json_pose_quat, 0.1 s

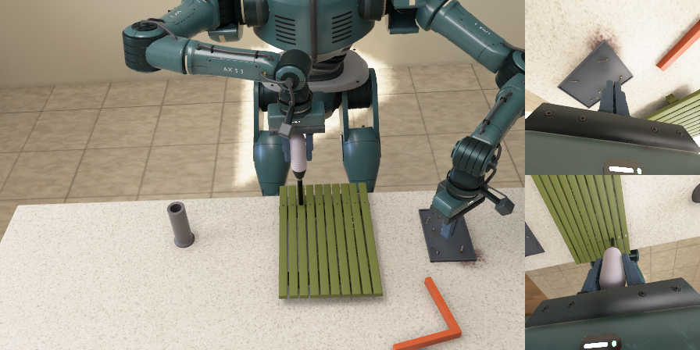R 412 -39 193, 0 0 -100, 3 -100 0, 34. L 517 269 62, 0 -7 -100, 62 -79 5, 2. Base. Camera 1299 -4 986, -72 -9 -69, -5 100 -8
{"right": {"position": [0.412, -0.039, 0.193], "rotation": [0.001, -1.000, -0.014, -0.001], "gripper": 0.034}, "left": {"position": [0.517, 0.269, 0.062], "rotation": [0.032, 0.945, 0.325, -0.011], "gripper": 0.002}, "base": [0.000, 0.000, 0.000]}

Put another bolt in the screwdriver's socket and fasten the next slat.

{"right": {"position": [0.412, -0.039, 0.188], "rotation": [0.001, -1.000, -0.014, -0.002], "gripper": 0.000}, "left": {"position": [0.503, 0.258, 0.061], "rotation": [0.118, 0.916, 0.381, -0.050], "gripper": 0.000}}
